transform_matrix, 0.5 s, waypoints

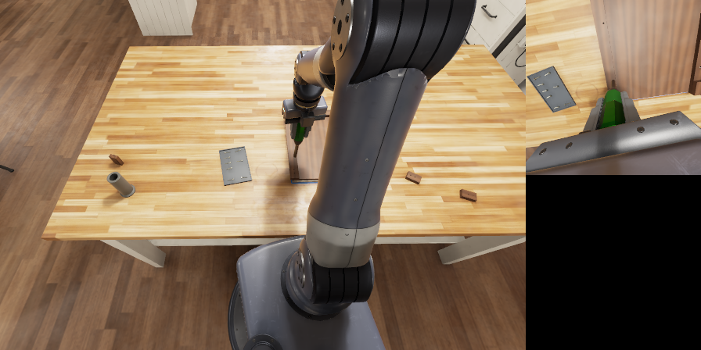R 458 -76 913, 0 0 -100, -6 -100 0, 30. Base. Camera 6 139 1481, 50 -11 -86, -22 -98 0
matrix: 0.998 -0.060 -0.003 0.458 -0.060 -0.998 0.001 -0.076 -0.003 0.000 -1.000 0.913; gripper: 0.030
base: 0.000 0.000 0.000

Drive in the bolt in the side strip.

matrix: 0.998 -0.060 -0.003 0.458 -0.060 -0.998 -0.001 -0.076 -0.003 0.001 -1.000 0.909; gripper: 0.000
